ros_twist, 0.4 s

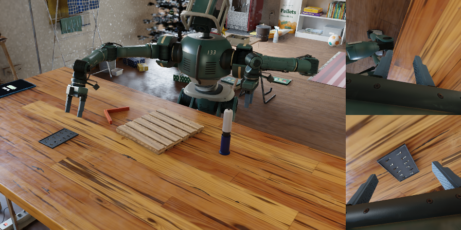R 646 -427 865, 42 -3 -91, 44 88 18, 110. L 287 298 893, -1 0 -100, 99 -12 -1, 42. Base. Camera 1827 496 1592, -83 -31 -45, -36 93 2

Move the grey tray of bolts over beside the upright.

right_twist: {linear: {x: 0.104, y: -0.055, z: -0.011}, angular: {x: -0.49, y: -0.18, z: 0.45}}
right_gripper: {position: 0.110}
left_twist: {linear: {x: 0.000, y: 0.000, z: 0.000}, angular: {x: 0.00, y: 0.00, z: 0.00}}
left_gripper: {position: 0.042}
cmd_vel: {linear: {x: 0.000, y: 0.000}, angular: {z: 0.000}}
